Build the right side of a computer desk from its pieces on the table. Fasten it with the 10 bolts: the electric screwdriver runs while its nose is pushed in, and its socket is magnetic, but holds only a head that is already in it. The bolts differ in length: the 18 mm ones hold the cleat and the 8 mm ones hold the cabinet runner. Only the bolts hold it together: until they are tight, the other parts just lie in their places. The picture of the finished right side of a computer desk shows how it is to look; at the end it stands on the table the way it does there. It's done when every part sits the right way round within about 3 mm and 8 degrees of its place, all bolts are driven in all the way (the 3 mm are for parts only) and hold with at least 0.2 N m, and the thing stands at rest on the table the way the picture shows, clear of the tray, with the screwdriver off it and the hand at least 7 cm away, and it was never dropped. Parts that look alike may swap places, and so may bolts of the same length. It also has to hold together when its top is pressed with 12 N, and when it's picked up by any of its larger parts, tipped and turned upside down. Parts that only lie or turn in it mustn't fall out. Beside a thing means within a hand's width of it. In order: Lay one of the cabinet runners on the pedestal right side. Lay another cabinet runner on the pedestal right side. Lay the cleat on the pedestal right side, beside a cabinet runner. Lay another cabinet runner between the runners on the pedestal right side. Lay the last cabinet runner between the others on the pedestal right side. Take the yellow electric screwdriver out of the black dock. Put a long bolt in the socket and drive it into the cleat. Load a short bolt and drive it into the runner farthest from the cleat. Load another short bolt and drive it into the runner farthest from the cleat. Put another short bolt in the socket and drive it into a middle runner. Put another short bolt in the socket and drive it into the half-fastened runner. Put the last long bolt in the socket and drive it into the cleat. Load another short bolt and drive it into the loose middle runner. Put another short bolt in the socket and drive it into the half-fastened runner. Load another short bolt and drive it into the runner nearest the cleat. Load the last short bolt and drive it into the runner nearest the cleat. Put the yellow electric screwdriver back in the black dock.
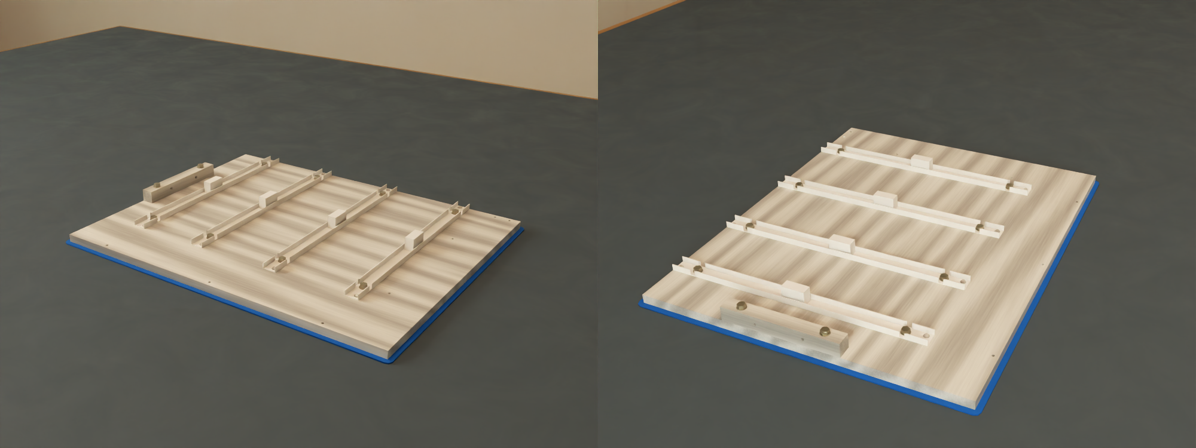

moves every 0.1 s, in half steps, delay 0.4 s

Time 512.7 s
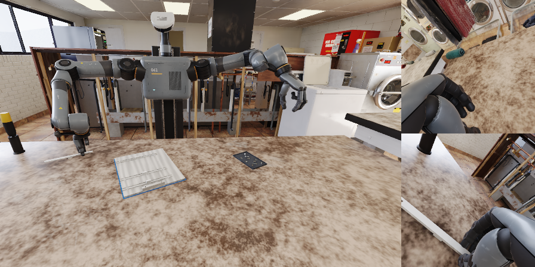C522 R350614462500600500441500580007t517536623i525559624m506559625r486543556e330517503 L592542437500600500429500571026t517474623i525432625m506432625r487460566e574497547

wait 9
Lt500501500i500498500m500500499
Lt500509502i501489502m500509493
Lt499523502i502476502m500521477
Lt500531499i503470499m500521463
Lt500529496i502475496m500511463
Lm500503475
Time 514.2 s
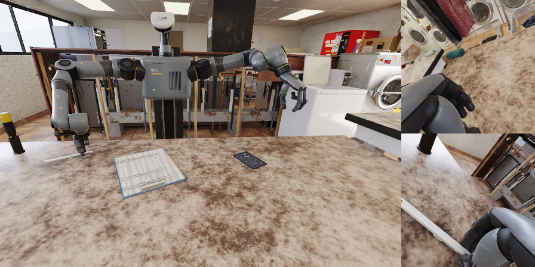C522 R350614462500600500441500580007t517536623i525559624m506559625r486543556e330517503 L592542437500600500429500571029t517477624i526428626m506435623r487460566e574497547

hold
Li500498500m500501496
hold
hold
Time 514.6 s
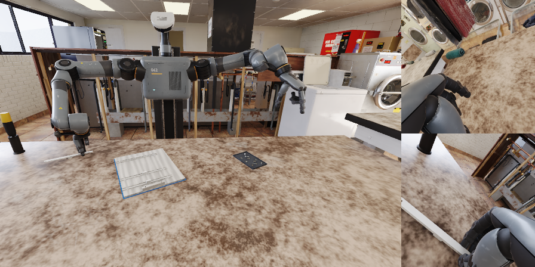C522 R350614462500600500441500580007t517536623i525559624m506559625r486543556e330517503 L592542437500600500429500571065t517508623i529398624m506455582r487460566e574497547

hold
hold
hold
hold
